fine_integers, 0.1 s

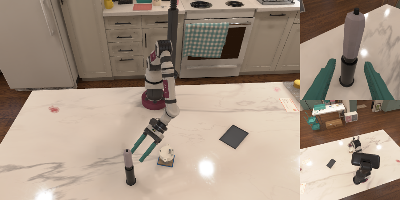R 529 -100 151, 57 -65 -50, -75 -66 0, 50. Camera 1133 -47 964, -77 1 -64, 3 100 -2
52930,-10002,15086,21993,-9956,12613,5013

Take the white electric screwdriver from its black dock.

55238,-12816,14595,22162,-9733,12713,4801
